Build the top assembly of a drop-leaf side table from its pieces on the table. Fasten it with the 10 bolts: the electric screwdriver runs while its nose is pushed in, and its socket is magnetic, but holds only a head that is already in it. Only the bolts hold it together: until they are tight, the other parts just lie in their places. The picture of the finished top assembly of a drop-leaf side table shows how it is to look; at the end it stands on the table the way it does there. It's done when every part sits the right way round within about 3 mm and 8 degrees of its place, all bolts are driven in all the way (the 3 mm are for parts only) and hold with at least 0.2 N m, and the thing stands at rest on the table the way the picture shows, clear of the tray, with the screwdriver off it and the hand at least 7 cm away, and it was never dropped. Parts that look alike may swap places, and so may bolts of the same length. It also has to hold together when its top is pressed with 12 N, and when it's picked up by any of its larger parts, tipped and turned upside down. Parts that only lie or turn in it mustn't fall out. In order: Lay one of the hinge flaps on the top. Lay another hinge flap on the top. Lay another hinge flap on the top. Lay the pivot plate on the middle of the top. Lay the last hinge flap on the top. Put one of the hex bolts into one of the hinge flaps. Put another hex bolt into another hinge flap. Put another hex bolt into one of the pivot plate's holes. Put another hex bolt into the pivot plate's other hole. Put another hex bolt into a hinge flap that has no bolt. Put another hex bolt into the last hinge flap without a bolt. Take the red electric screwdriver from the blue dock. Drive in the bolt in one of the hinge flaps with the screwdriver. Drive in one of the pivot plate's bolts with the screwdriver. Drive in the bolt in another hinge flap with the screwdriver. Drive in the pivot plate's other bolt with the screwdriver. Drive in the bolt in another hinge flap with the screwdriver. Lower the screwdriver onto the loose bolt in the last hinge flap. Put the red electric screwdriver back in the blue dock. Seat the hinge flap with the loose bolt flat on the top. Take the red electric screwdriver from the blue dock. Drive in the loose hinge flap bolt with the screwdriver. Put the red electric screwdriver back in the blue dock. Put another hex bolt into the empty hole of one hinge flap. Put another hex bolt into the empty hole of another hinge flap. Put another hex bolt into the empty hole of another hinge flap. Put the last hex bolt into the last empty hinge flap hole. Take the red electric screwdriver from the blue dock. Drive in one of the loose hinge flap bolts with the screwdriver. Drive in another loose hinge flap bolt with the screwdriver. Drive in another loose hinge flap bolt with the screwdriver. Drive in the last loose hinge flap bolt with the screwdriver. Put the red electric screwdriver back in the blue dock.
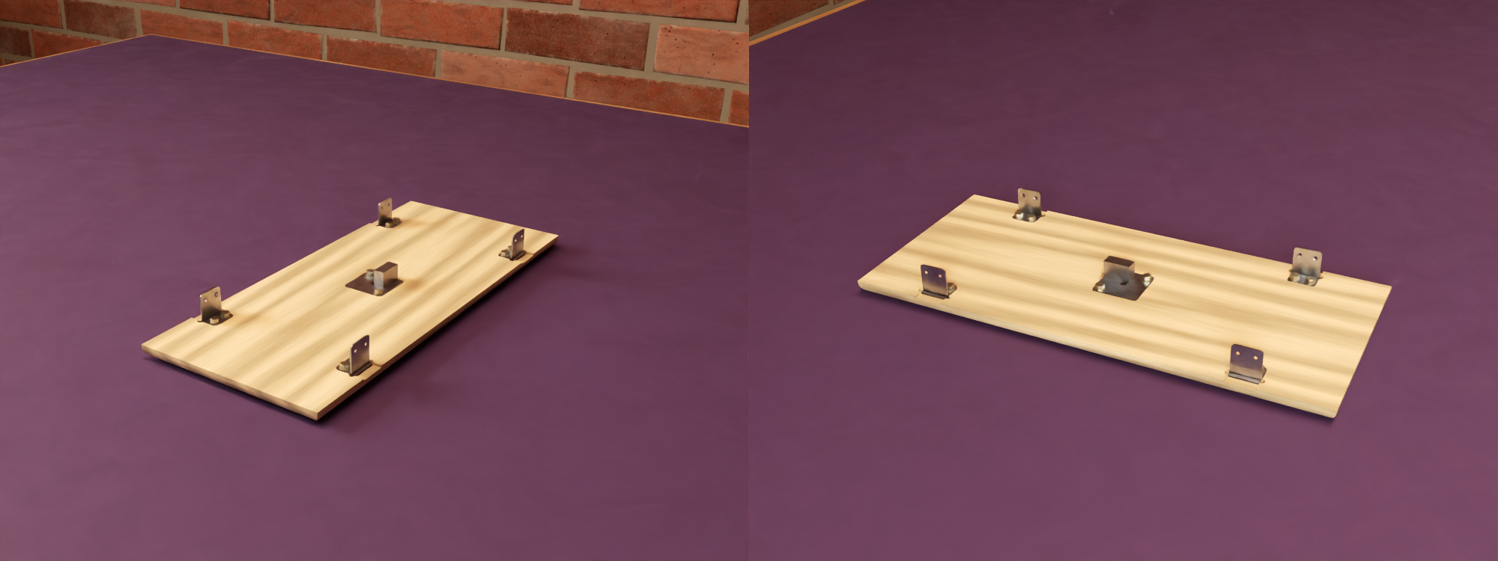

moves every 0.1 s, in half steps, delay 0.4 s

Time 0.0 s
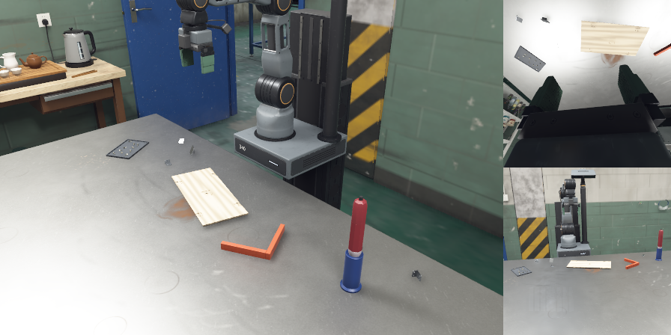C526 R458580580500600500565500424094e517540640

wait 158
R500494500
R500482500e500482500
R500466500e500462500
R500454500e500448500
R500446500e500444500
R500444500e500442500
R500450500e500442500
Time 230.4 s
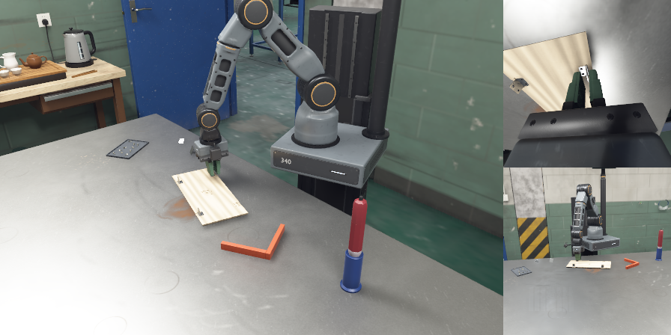C526 R466664574503600501591497542011e502537580

R505496488
hold
hold
hold
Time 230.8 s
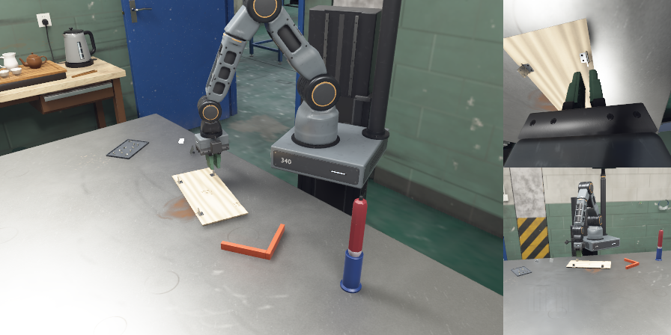C526 R467658571501600500591499542011e507534579

hold
hold
hold
hold
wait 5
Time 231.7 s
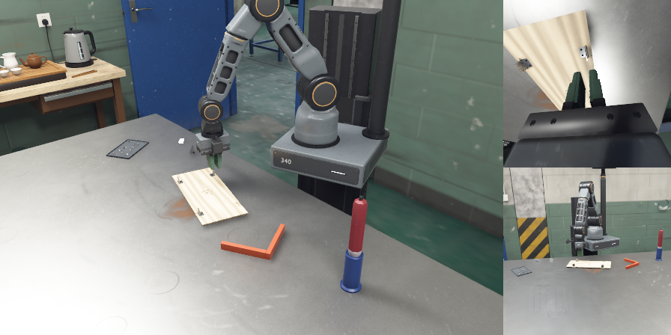C526 R467658570501600500591499542011e508534578

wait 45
R500500500500500500515
R498498506500504500500
R494496516500508500500
R486492535500520500500
R478488552500530500500
R471482567500540500500
R466478576500546500500
R462476580500548500500
R459476581500548500500
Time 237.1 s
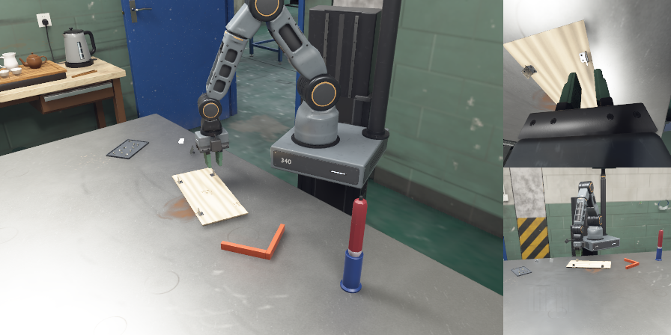C526 R465656575501600500595499532026e508533582

R459478581500548500500
R461480579500548500500
R464480582503548500500
R467480584503548500500
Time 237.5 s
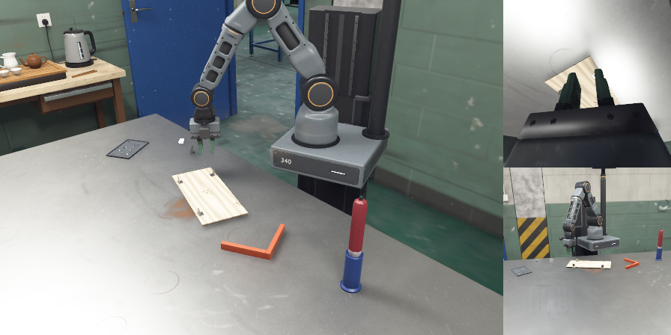C526 R459652589501600499600499503026e508533588

R469482578500544500500
R470484571500540500500
R477486553502530501500
R486490533502518501500
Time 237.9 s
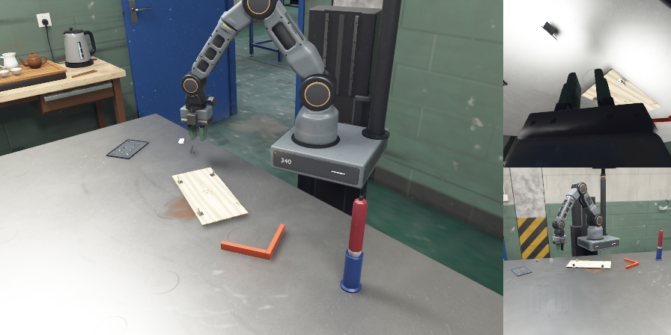C526 R450648607501600499594499467026e506535596

R493494515500510500500
hold
hold
hold
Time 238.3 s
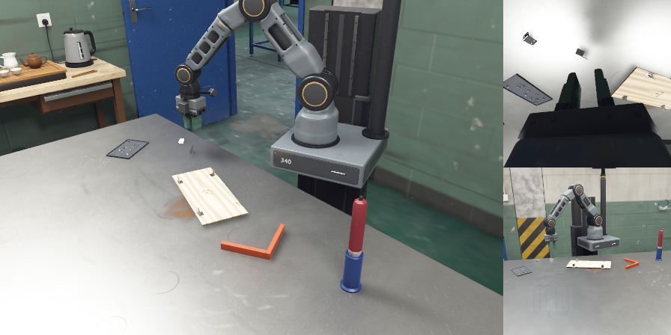C526 R444644623500600499580499440026e504537603

hold
hold
hold
hold
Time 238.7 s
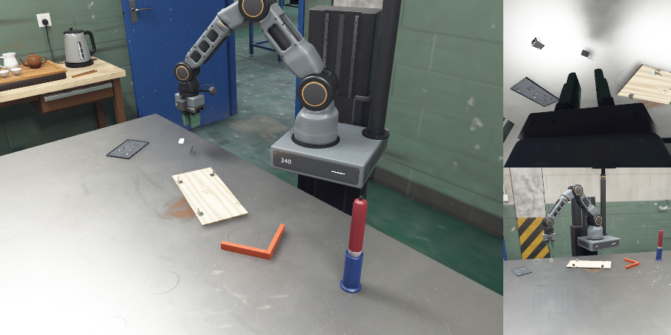C526 R443643624501600499578499438026e504538603

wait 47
R498502499499502502512
R498508499496508505500
R500518497488518511500
R501528496481530520500
R503534497476538527500
R501534496477538528500
R500530497481536526500
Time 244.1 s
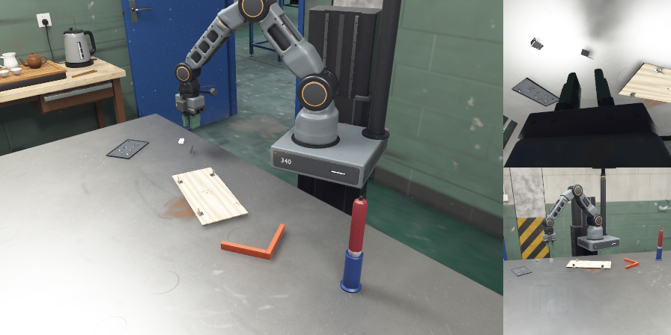C526 R443645624496600495574499433032e504538604

R500524500485530524500
R499520502488526521500
R499518502490522518500
R498516499493520515500
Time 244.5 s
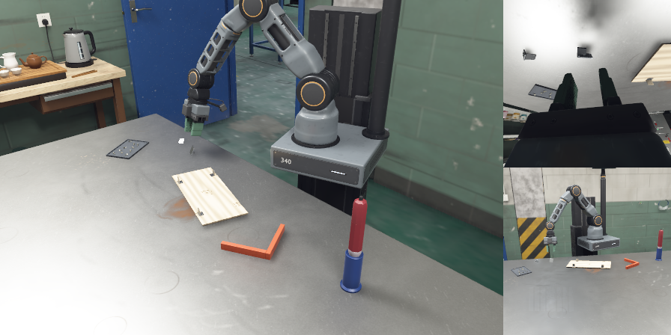C526 R443653623474595483553499415038e504539608

R499512502496518515500
R499510502495512512500
R500506500496508507500
R498504499499506504500
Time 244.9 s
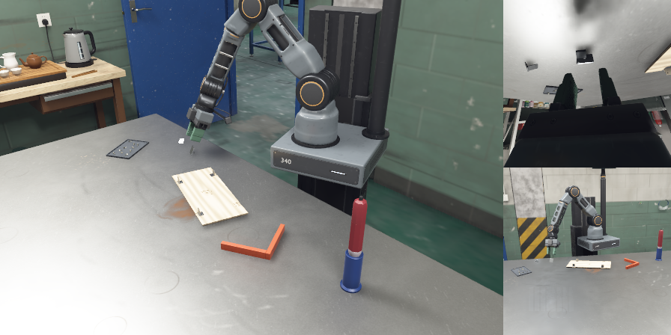C526 R443657623458589482537499407038e504540611

hold
hold
hold
hold
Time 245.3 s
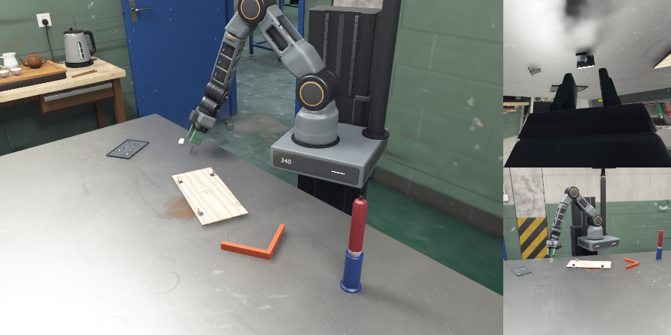C526 R443658623452586484531499405038e503541612

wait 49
R502502501
R503510503
R506522502500502500500
R507534501
R507538501500502500500
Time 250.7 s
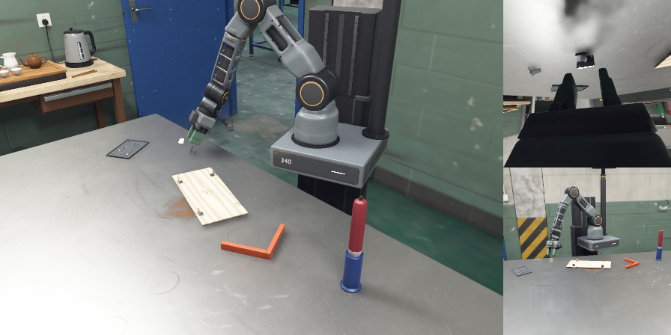C526 R443659623451586484530499405038e503541612

R506532502
R504520501
R503512500
R500506500
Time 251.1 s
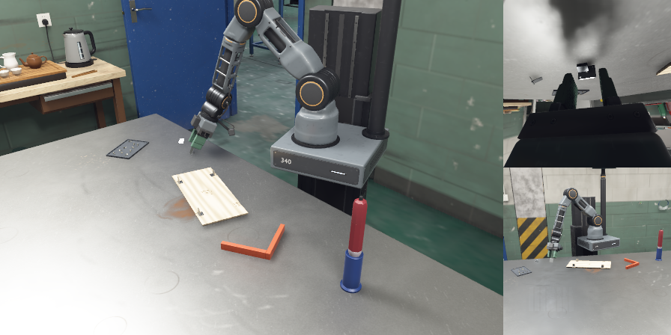C526 R444664623451586484529499404038e501543613

hold
hold
R500500500500500500497
R500500500500500500508
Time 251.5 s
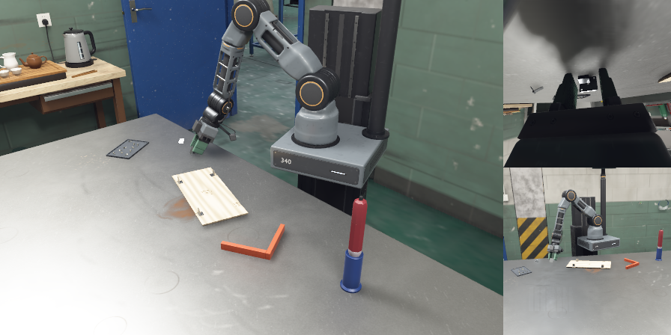C526 R445668623451586485529499404038e498547615

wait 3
R500500500500500500497
hold
hold
R500500500500500500496
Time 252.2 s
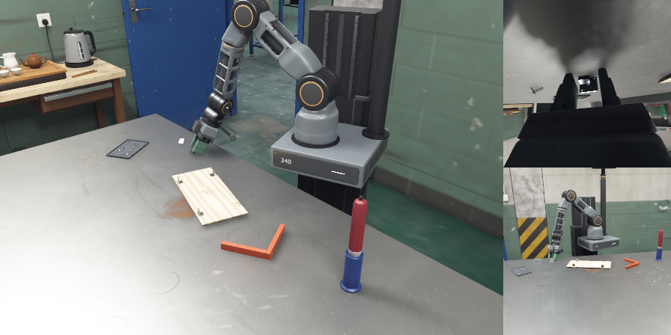C526 R445668623451586485529499404036e498547615

hold
R500498500500500500497
hold
hold
hold
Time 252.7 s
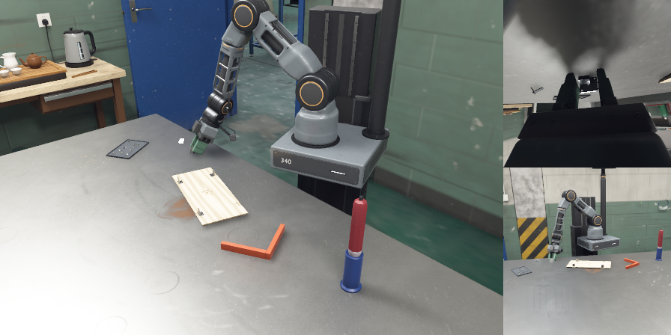C526 R445668623451586485529499404032e498547615

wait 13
R501496498
R501488498
R501478498501500498500
R503472497502498494500
R504476495503496487500
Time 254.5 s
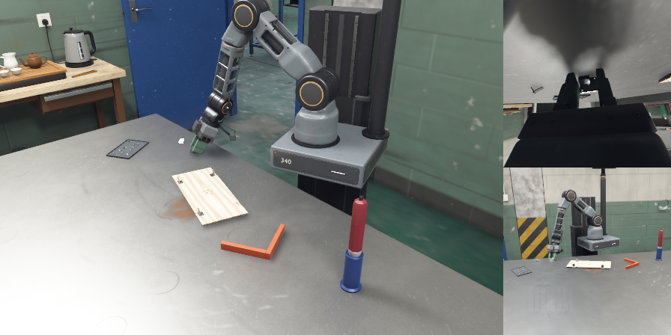C526 R445668623451586485529499404030e498547615

R505484494504494483500
R505492494505494481500
R508496494507494482500
R508498494507494482500
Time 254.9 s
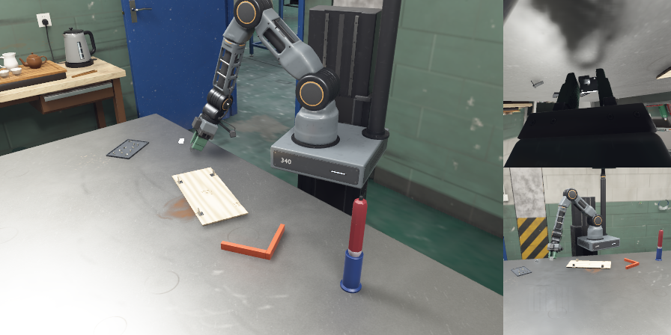C526 R445663623454587485530499405030e501543612

R508500494507494482500
R508500491507494482500
R509500489507494479500
R512502489510492475500
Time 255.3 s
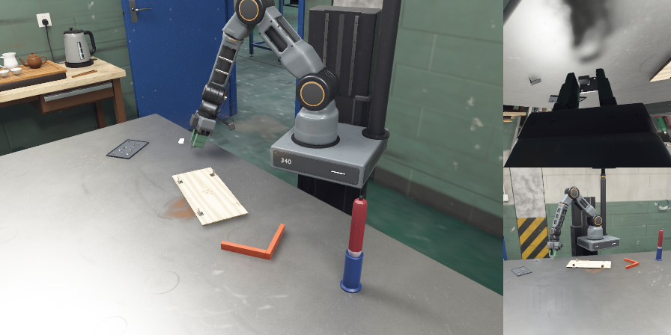C526 R447662622465593487534499406030e502541610

R512504489513490472500
R514504486516488464500
R520502482523486454500
R522502482528482448500
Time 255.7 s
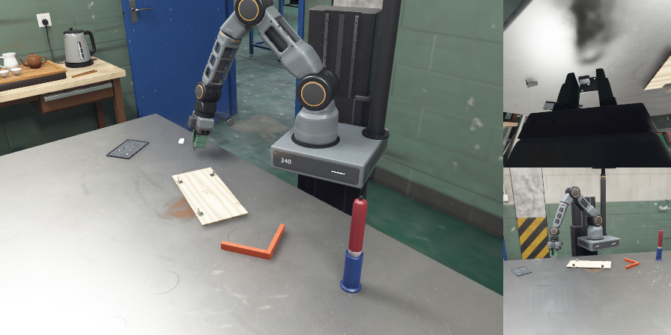C526 R449662620481598491539499408030e500541606

R522500482532480446500
R522498482535480446500
R521498481536480447500
R521498481538480448500
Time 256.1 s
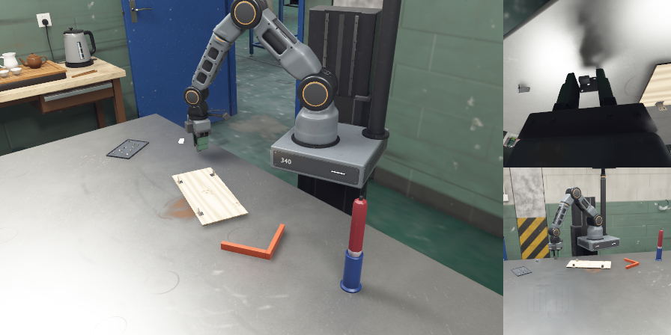C526 R452662616511599505548499412030e494545600

R521496481539480449500
R518500481538482454500
R514506483535484461500
R509512489524490473500
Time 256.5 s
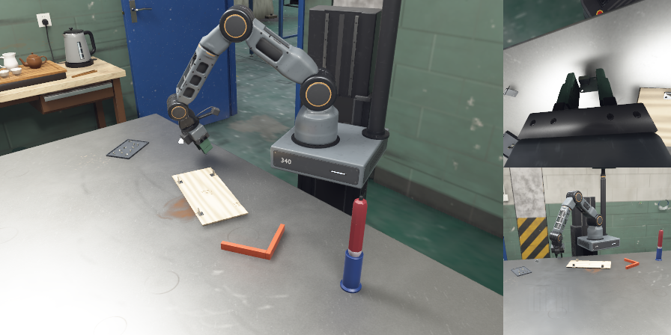C526 R456662613542586529559499419030e487552593

R507514495
R504512498503498497500
hold
hold
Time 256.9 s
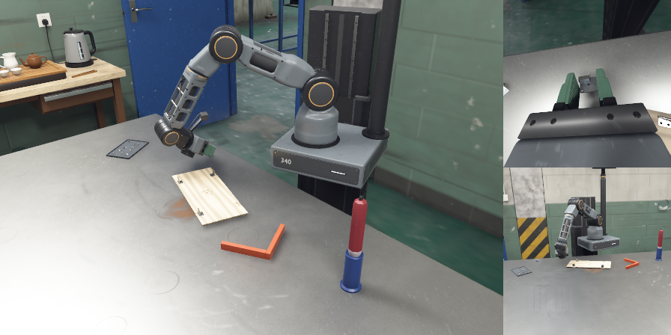C526 R460662609561553559570499428030e478567582

hold
hold
hold
hold
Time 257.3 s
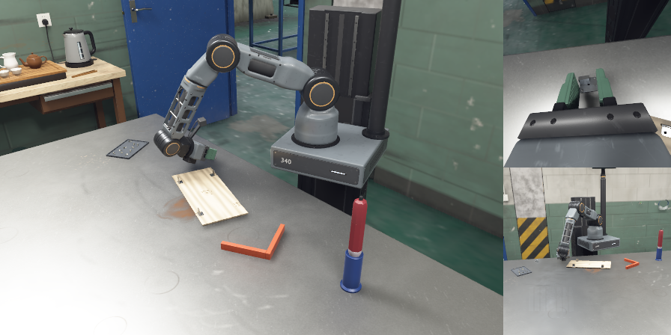C526 R461664609562550561571499429030e477569581

hold
R500502500
R500504500
R500504500
R500506500
R502506501
R503506500
R503506500
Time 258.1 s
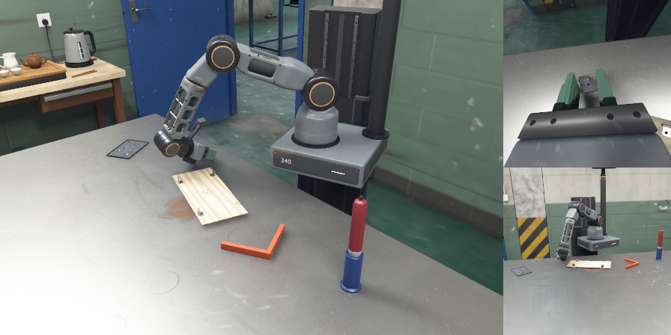C526 R461664609562550561571499429030e477569582

R500506500
R500498500
hold
hold
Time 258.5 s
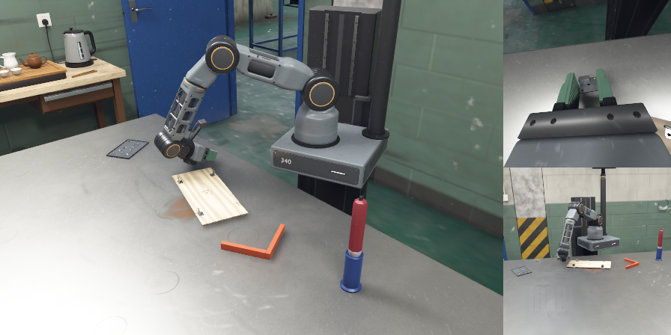C526 R461666609562550561571499429030e477570581

hold
hold
hold
hold
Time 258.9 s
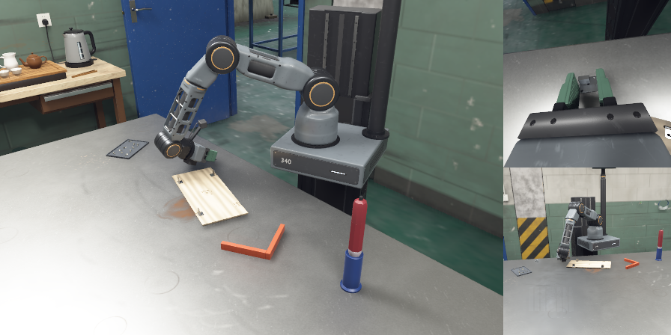C526 R461666609562550561571499429030e477570582

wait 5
R497502500
R496502502502500501500
R497502500
R498502499
hold
hold
hold
